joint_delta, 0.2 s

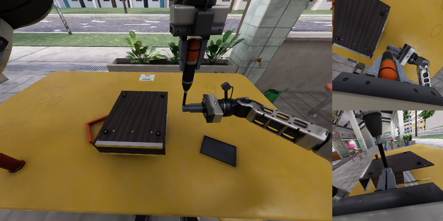R joints 45 54 -62 100 -26 47 -94, 431 -74 189, 5 100 -6, 100 -5 0, 2. L joints 120 -2 -93 65 -61 99 -103, 431 -66 357, 1 0 -100, 16 -99 0, 34. Torso joints 371. Base. Head 0 45. Camera 122 0 486, 71 0 -71, 0 -100 0

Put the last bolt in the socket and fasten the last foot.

R500498499501499497501499 L500500501499501501500490 B500500500 E501500
